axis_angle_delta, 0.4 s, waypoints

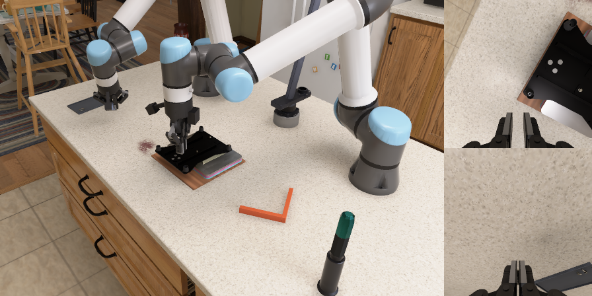R 521 -403 86, -23 -37 -90, 85 -53 0, 2. L 541 66 161, 0 0 -100, -87 -50 0, 13. Camera 1036 817 761, -54 -62 -57, -76 65 1

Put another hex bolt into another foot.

right position: 1.5 8.7 0.7; rotation: -0.30 0.29 -0.91 25.4; gripper: 0.0
left position: 0.0 -0.1 0.0; rotation: -0.68 -0.70 0.21 0.2
